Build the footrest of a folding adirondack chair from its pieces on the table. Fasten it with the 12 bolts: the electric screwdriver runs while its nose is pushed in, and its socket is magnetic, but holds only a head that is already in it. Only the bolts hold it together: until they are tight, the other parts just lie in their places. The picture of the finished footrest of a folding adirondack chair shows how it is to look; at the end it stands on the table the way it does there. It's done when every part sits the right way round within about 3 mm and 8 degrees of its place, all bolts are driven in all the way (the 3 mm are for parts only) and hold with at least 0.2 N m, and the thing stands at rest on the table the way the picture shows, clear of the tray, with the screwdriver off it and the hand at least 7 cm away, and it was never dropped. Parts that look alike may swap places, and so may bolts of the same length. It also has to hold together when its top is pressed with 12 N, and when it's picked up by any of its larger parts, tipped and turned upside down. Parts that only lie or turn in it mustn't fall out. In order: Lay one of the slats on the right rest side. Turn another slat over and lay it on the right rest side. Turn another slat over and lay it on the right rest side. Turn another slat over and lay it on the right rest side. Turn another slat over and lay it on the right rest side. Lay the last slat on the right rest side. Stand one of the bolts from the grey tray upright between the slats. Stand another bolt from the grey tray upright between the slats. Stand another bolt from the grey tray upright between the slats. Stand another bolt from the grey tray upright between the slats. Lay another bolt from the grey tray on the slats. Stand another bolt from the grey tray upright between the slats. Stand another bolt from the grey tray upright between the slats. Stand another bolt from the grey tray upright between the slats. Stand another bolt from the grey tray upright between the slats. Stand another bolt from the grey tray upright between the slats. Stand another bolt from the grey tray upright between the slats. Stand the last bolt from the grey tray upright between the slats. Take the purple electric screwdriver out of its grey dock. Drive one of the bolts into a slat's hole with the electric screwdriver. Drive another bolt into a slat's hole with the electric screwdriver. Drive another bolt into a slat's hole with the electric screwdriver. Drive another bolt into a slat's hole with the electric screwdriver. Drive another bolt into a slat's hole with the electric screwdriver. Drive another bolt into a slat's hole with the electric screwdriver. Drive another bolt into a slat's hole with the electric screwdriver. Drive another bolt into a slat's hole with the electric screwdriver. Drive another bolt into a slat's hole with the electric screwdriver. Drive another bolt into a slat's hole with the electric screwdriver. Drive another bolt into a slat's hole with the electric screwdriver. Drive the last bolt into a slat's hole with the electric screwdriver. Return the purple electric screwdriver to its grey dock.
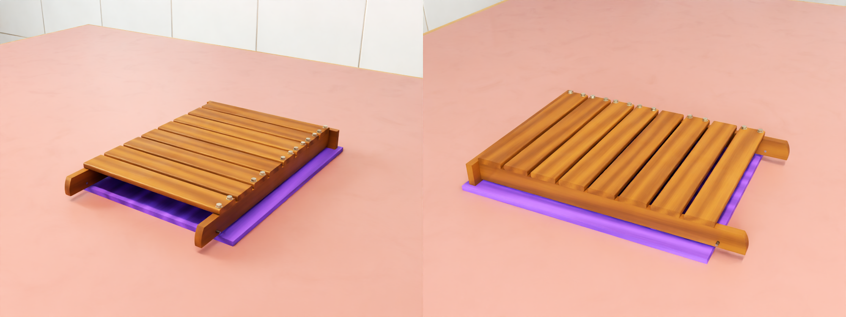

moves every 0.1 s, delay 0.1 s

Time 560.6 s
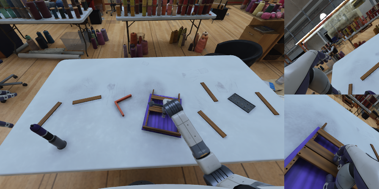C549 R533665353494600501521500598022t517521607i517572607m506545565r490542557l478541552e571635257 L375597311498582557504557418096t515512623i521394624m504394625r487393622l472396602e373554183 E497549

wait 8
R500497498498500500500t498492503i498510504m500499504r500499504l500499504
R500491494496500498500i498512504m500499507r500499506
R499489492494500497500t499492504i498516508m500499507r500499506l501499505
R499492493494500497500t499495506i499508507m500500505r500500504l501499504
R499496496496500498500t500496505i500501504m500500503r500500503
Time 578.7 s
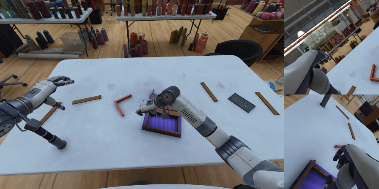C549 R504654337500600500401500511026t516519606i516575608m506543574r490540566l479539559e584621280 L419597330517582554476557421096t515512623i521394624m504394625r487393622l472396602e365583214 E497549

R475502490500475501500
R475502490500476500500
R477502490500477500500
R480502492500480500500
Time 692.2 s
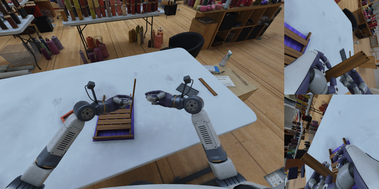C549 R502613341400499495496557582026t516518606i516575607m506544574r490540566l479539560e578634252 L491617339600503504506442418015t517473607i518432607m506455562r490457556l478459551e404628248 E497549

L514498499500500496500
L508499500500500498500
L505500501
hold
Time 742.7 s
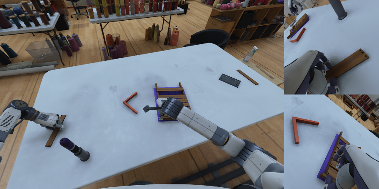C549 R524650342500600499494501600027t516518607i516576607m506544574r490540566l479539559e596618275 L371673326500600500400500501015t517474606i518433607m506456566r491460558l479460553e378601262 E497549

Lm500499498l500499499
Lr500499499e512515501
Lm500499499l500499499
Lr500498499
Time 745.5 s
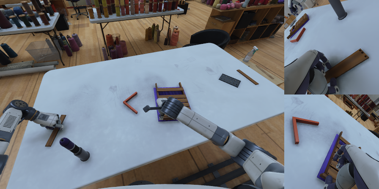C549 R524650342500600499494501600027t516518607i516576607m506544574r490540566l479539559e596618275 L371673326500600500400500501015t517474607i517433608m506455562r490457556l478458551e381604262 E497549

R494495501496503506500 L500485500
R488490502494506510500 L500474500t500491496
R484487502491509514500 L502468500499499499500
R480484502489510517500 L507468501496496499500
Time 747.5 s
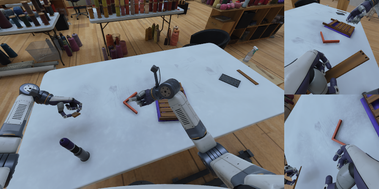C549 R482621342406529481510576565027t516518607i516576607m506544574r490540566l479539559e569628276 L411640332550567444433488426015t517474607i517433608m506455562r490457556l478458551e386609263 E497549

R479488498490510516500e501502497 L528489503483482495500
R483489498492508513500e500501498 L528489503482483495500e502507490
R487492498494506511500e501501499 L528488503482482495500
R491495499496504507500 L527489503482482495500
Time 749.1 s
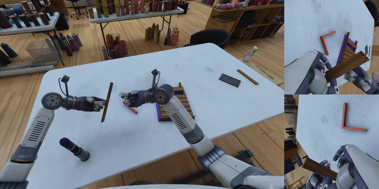C549 R471614342400500495497586550027t516518607i516576607m506544574r490540566l479539559e568630274 L459619337600504492498421439015t517474607i517433608m506455562r490457556l478458551e394622246 E497549

L518493501490490497500
L512495501493493498500
L508496500495495499500
L505498500497497499500
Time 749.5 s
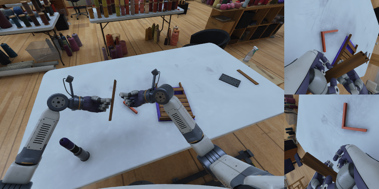C549 R471614342400500495497586550027t516518607i516576607m506544574r490540566l479539559e568630274 L465617337600500503502414449015t517474607i517433608m506455562r490457556l478458551e396624246 E497549

hold
L501500501499500500500
hold
hold
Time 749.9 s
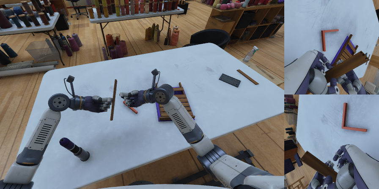C549 R471614342400500495497586550027t516518607i516576607m506544574r490540566l479539559e568630274 L465616337600500504502413450015t517474607i517433608m506455562r490457556l478458551e396624247 E497549

hold
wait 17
R497500499500501501500e502498500
R492500498500504502500e503499499 Le504502498
R487501497500507504500e503500499
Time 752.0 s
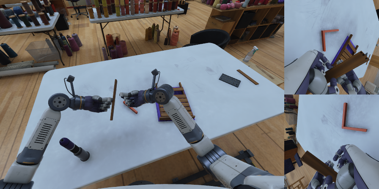C549 R471614342400499496497586550027t516518607i516576607m506544574r490540566l479539559e568629274 L465617337600500504502413450015t517474607i517433608m506455562r490457556l478458551e397624247 E497549

R484501497499508504500e501500500
R484500498499506503500e499500502
R487499499500503502500
R491500500
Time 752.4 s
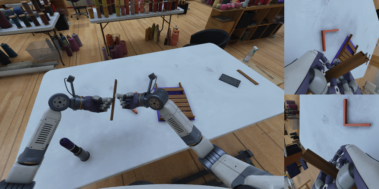C549 R465614341400494505498587550027t516518607i516576607m506544574r490540566l479539559e568629274 L465617337600500504502413450015t517474607i517433608m506455562r490457556l478458551e397624247 E497549

R495500500e500498504
hold
R500501500
hold
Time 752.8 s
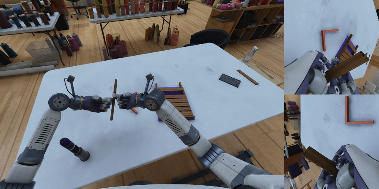C549 R463614341400494506497587550027t516518607i516576607m506544574r490540566l479539559e568629275 L465617337600500504502413450015t517474607i517433608m506455562r490457556l478458551e397624247 E497549

Rt500505500i500495500
hold
Ri500495500
Ri500497500
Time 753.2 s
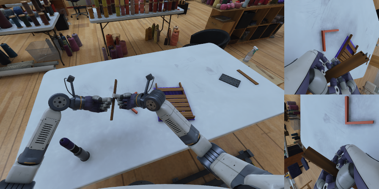C549 R463614341400494505497587550022t516521607i517572607m506544574r490540566l479539559e568629275 L465617337600500504502413450015t517474607i517433608m506455562r490457556l478458551e397624247 E497549

hold
Rt500498500i500500501
Rt500500499i500497499m500500499
Rt501504499i501494498m500500497r500500497l500500498
Rt500506498i501492497l500500497
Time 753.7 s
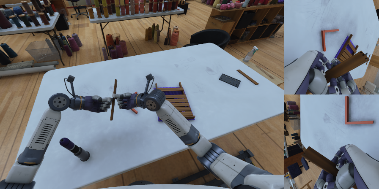C549 R463614341400494505497587550017t517524606i517568607m506544573r490540565l479539559e568629275 L465616337600500504502413450015t517474607i517433608m506455562r490457556l478458551e397624247 E497549

Rt501507498i502492497m500500497r500500497l501500497 Lt500491496
Ri501492497m500500497r500500497l501501497
Rt501508498i502491497m500500497
Ri501490497m500500497r500500497l500500498
Rm500500497r500501497l500500498
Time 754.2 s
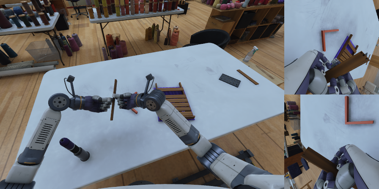C549 R463614341400494505497587550015t517526606i518567607m506544569r490540561l480540555e568629275 L465616337600500504502413450015t516474607i517433608m506455562r490457556l478458551e397624247 E497549

Rt500508497m500500497l500500498
Rm500500497r500501497l500501498
Rm500500497
Rm500501498r500501498l500501499
hold
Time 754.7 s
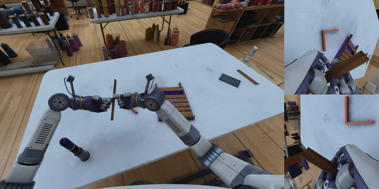C549 R463614341400494505497587550015t517526607i517567608m506544564r490541557l479540552e568629275 L465616337600500504502413450015t517474607i517434608m506455562r490457556l478458551e397624247 E497549

Rm500501499r500501499l500501499
Rr500501499
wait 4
Lt500494497i501507497
Lt500499499i500502499
Lt500502500i500498500
Lt499504500i499496500
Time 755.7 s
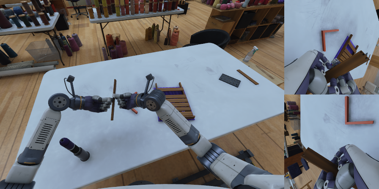C549 R463614341400494505497587550015t517526607i517567608m506545563r490543556l479542551e568629275 L465616337600500504502413450016t517475607i517434607m506455562r490457556l478458551e397624247 E497549

Lt499505501i499495500
Lt500503500i500496500m500501503r500501502l500501501
R500500500 Li500498500m500502507r500501504l500501503
Lm500501508r500503505l501503504
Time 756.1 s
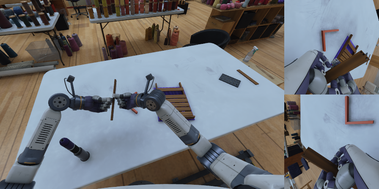C549 R463614341400494505497587550015t517526606i517567608m506545563r490543556l479542551e568629275 L465617337600500504502413450022t516479607i517428607m506456564r490458557l478459552e397624247 E497549

L497500500t500503499i499496500m500501507r500501506l501501505
L487500499m500500505r500500504
L477500498r500499503l500500503
Rt500507497i502489495 L474500498r500500502
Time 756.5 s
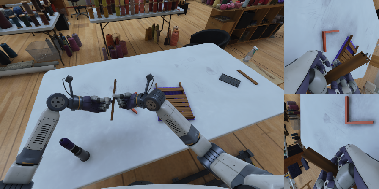C549 R463614341400494505497587550015t517526606i517567608m506545563r490543556l479542551e568629275 L462616337600500504502413450026t516482606i516425607m506457573r490459563l479460557e396624246 E497549

L477500498l500500502
L484500500r500501501
L490500500r500501501l500500501
L494500500
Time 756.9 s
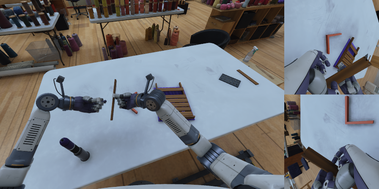C549 R463614341400494505497587550015t517526606i517566608m506545563r490543556l479542551e568629275 L454616337600500504502413450027t516482606i516424607m506457574r490460565l479461559e392622244 E497549

L496499500m500500501
hold
hold
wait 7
R505502504502498497500
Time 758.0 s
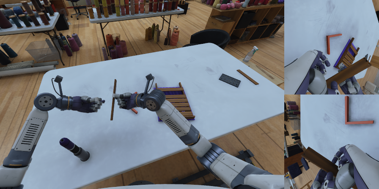C549 R463614341400494505497587550015t517526606i517566608m506545563r490543556l479542551e568629275 L453616337600500504502413450027t516482606i516424607m506457575r490460566l479461559e392621244 E497549

R512506508503496494500e514490511
R523510515506494489500t499507497
R531514520509491485500
R536516524511489482500
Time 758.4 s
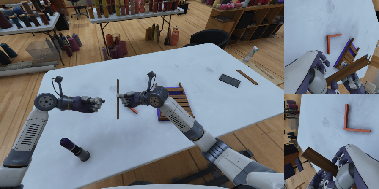C549 R470618346400507498504582557015t517526606i517566608m506545563r490543556l479542551e575624281 L453617337600500504502413450027t516482606i516424607m506457575r490460566l479461559e392621243 E497549

R538517525511488480500
R538517525511489480500
R536517525511489480500
R534518524511488480500
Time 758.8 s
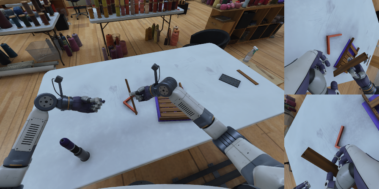C549 R485626355407534486515570570015t517526606i517566608m506545563r490543556l479542551e584615288 L453617337600500504502413450027t516482606i516424607m506457575r490460566l479461559e392621243 E497549

R534518524511488480500
R534518523511488480500
R535518523512489480500
R534518523512489480500
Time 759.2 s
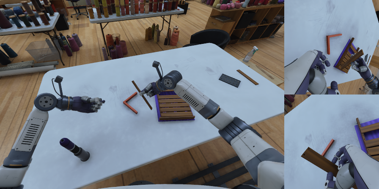C549 R499634364423560479519553582015t517526606i517566608m506545563r490543556l479542551e589608294 L453617337600500504502413450027t516482606i516424607m506457575r490460566l479461559e392621243 E497549

R534519522512489480500
R534518522511488480500i502489494e508484510
R535519521511488480500
R536518522511489480500
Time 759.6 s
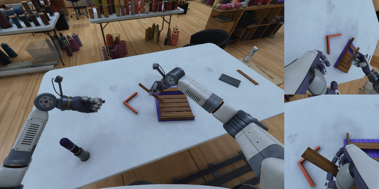C549 R512641372442579479517537591015t517526606i517566608m506545563r490543556l479542551e591603297 L453616337600500504502413450027t516482606i516424607m506457575r490460566l479461559e392621244 E497549

R535519522512489480500
R534519523512489480500
R533519522512488480500
R532519520511489481500
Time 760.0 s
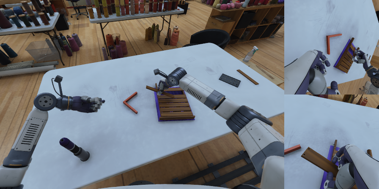C549 R528650382472595487508516598015t517526606i517566608m506545563r490543556l479542551e592598299 L453616337600500504502413450027t516482606i516424607m506457575r490460566l479461559e392621244 E497549

R531517519510490482500
R527515516509492485500
R521512513507493488500
R514509509505495492500
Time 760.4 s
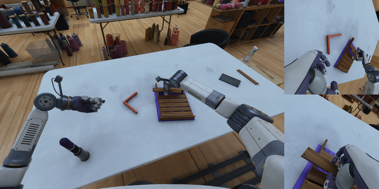C549 R540657389494600496498503600015t517526607i517566608m506545563r490543556l479542551e593597300 L453616337600500504502413450027t516482606i516424607m506457575r490460566l479461559e392621244 E497549

R509505506503497495500
R504503503502498497500
R503501502
R501501501501500499500
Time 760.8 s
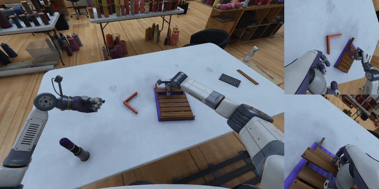C549 R543658391499600499495501600015t517526607i517566608m506545563r490543556l479542551e593597300 L453616337600500504502413450027t516482606i516424607m506457575r490460566l479461559e392621244 E497549

R501500501
hold
hold
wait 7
Rt499507498
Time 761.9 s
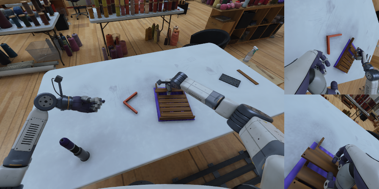C549 R543658391500600500495500600015t517526607i517566608m506545563r490543556l479542551e593598300 L453616337600500504502413450027t516482606i516424607m506457575r490460566l479461559e392621244 E497549

hold
hold
Rt500507497
hold
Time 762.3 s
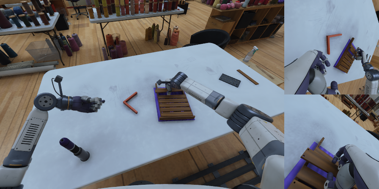C549 R543658391500600500495500600015t516526607i517566608m506545563r490543556l479542551e593598300 L453616337600500504502413450027t516482606i516424607m506457575r490460566l479461559e392621244 E497549

hold
hold
R504502500500500501500
R510505499500500502500e507497497
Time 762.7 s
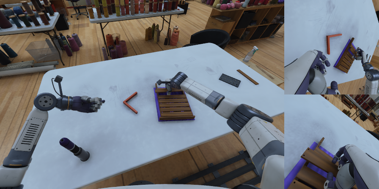C549 R543658391499600500495500600015t517526607i517566608m506545563r490543556l479542551e593598300 L453616337600500504502413450027t516482606i516424607m506457575r490460566l479461559e392621244 E497549

R514508499500500502500
R512509500500499502500
R507509500
R503509501
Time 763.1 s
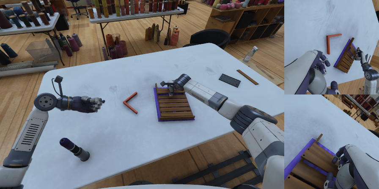C549 R547662391497600500494500600015t517526607i517566608m506545563r490543556l479542551e595597298 L453616337600500504502413450027t516482606i516424607m506457575r490460566l479461559e392621244 E497549

R500507500
R499505500
hold
hold
